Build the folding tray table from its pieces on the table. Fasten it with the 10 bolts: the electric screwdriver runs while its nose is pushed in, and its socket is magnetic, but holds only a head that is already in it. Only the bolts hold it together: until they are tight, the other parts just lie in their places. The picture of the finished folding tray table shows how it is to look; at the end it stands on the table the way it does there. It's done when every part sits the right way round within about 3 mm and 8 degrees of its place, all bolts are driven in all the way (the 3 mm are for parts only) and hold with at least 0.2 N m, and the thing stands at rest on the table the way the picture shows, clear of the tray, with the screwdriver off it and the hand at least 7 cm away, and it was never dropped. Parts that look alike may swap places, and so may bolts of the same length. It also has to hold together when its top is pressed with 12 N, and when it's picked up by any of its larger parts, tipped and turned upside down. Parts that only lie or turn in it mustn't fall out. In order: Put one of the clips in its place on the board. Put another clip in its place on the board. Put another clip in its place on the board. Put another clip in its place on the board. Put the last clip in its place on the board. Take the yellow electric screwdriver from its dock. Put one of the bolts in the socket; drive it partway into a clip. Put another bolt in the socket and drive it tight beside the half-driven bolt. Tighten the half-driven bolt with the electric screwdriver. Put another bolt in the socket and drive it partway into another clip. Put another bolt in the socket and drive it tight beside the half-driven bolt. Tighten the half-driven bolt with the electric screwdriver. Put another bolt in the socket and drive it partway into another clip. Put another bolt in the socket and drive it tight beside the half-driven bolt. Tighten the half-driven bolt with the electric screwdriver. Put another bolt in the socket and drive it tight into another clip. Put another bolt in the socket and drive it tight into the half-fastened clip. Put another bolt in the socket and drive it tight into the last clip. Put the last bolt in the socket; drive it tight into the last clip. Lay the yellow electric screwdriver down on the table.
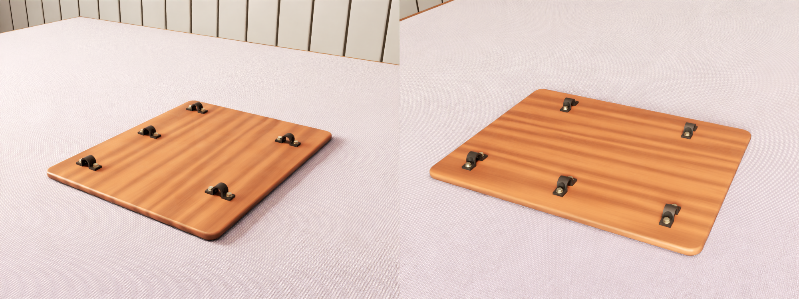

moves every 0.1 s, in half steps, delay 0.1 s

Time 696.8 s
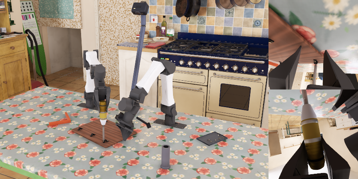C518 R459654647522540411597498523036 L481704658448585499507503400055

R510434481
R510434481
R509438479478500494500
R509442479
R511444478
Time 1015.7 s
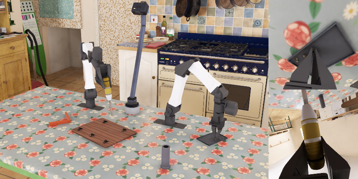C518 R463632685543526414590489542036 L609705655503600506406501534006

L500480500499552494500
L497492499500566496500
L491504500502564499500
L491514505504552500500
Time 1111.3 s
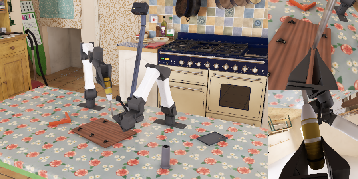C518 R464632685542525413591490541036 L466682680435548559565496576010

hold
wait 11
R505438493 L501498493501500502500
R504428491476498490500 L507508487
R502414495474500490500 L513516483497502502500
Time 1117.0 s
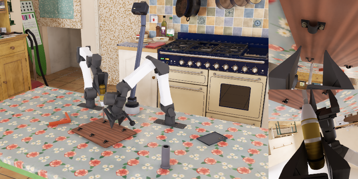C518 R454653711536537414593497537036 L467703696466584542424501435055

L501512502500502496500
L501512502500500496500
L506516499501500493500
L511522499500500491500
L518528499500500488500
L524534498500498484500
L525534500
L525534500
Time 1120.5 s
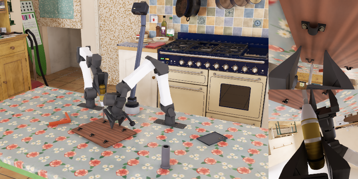C518 R454653711536537414593497537036 L468704696467584542424502435055

R506438485
R506440485477500492500
R507442487480498493500
hold
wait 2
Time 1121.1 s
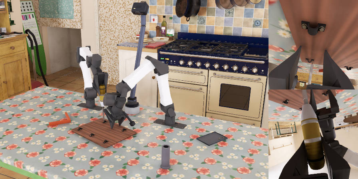C518 R454653711536538415593497538036 L468704696467584542424502435055

hold
hold
hold
hold
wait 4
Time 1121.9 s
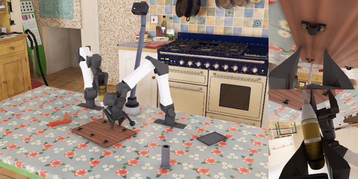C518 R454653711536538415593497538036 L468704696467584542424502435055

hold
hold
hold
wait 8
R506436483476500490500
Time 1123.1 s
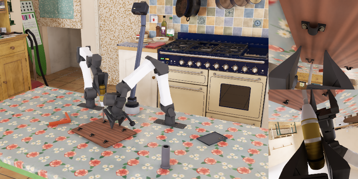C518 R454653711536538415593497538036 L468704696467584542424502435055

R508432482474500491500
R507430480474498490500
hold
R510436481475500489500
R509442479478500489500
R508446477481500490500
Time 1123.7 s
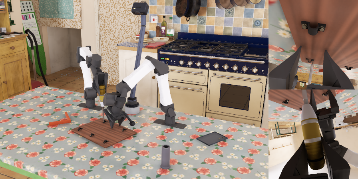C518 R454653711536538415592498538036 L468704696467584542424502435055

R512450477
R512450477482500492500
R510448476
R510448476
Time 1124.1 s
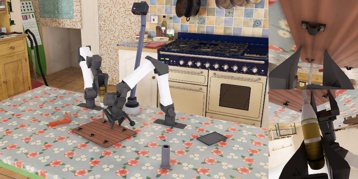C518 R454655711536540416592498538036 L468704696467584542424502435055

R512448477481500490500
R510452476482502492500
R511452475
R510450476482500492500
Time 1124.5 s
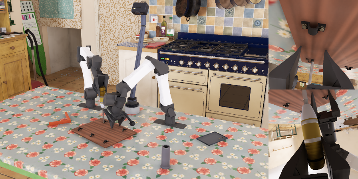C518 R454656710536541416592498538036 L468704696467584542424502435055

R511450478
R511450478
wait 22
R510454481483500494500
R505474488490500494500
R501498497499500498500
R496528509510500506500
R488560520522500511500
R481588531532500516500
R477612545542500522500
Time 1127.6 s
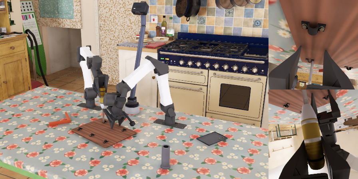C518 R455657710536542417592496538036 L468704696467584542424502435055

R471622551546500525500
R467626555549500525500
R468626557
hold
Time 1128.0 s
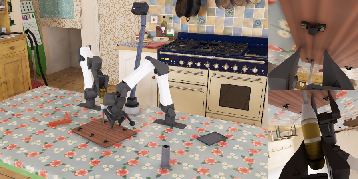C518 R455658710536543418592496539036 L468704696467584542424502435055

R467626555
hold
R466624558
hold
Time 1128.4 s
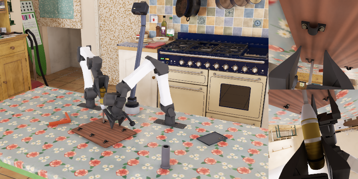C518 R455659710536543417592496539036 L468704696467584542424502435055

hold
hold
hold
hold
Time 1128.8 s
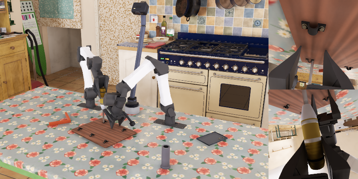C518 R455659710536543417592496539036 L468704696467584542424502435055

R466626558
hold
hold
R466626558
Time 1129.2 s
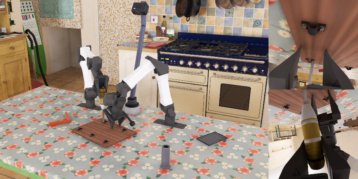C518 R455659710536543417592496539036 L468704696467584542424502435055

hold
hold
hold
hold
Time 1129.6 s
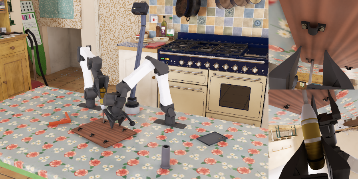C518 R455659710537543417592496539036 L468704696467584542424502435055

R466626558
hold
hold
hold
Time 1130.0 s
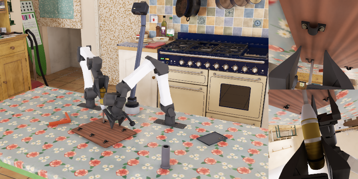C518 R455659710537543417592496539036 L468704696467584542424502435055

R466626558
hold
hold
hold
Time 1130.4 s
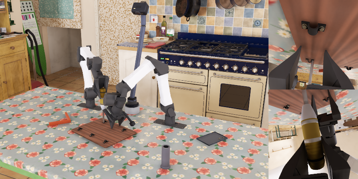C518 R455659710537543417592496539036 L468704696467584542424502435055

hold
R466626558
hold
hold
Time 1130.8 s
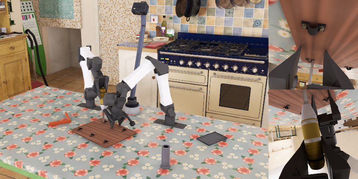C518 R455659710537543417592496539036 L468704696467584542424502435055

R466626558
hold
hold
hold
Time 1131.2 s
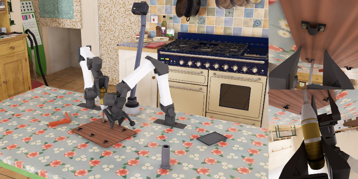C518 R455659710537543418592496539036 L468704696467584542424502435055

hold
hold
hold
hold
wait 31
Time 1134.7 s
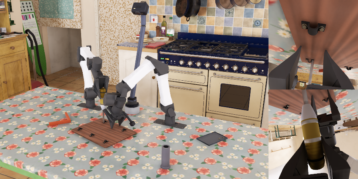C518 R455659710537543418592496539036 L468704696467584542424502435055

hold
hold
hold
hold
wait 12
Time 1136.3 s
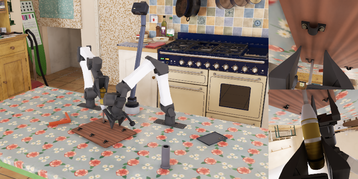C518 R455659710537543418592496539036 L468704696467584542424502435055

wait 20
R474604544540502521500
R484576525527502515500
R492532507510502506500
R500484488492502498500
R508452482481502490500
R511426475474502487500
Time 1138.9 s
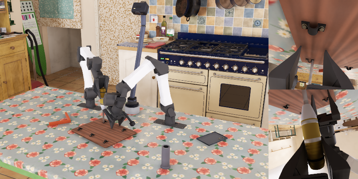C518 R455658710537542417592498539036 L468704696467584542424502435055

R514398472467500482500
R515368469460500479500
R517356472
R516356475465500478500
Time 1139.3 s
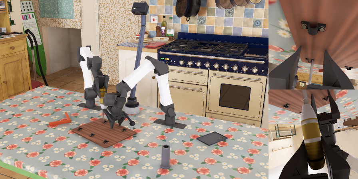C518 R454657710536541416592498539036 L468704696467584542424502435055

R512382480472500483500
R509420488483498491500
R505448493493500495500 L516522500499500489500
R506456494494500497500 L504506500499500498500
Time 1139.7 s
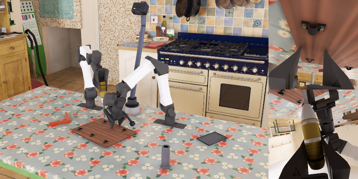C518 R455646709537536414592497539036 L468704696467584542424502435055

R504444491490500494500 L500492496498500501500
R507428487 L498480497497500502500
R511414482 L496464498
R511410478 L496446493497498502496
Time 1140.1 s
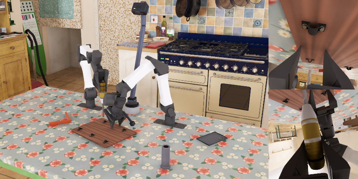C518 R455648710536544418592497539036 L468703696467584542424502436055

R517402465473498485500 L498436480494496506500
R524392450470498480500 L509438467493494504490
R532384431467498477500 L532458443491486500500
R536376418463498475500 L555482418491478496488
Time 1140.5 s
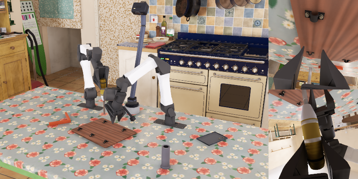C518 R456642707538541417592496540036 L469695693466585540425501434041

R536372409460498474500 L573498406488474495500
R530368407460498474500 L587506410487472493489
R524378416461500476500 L596508418489472492500
R519394432463500479500 L597510424489472493494
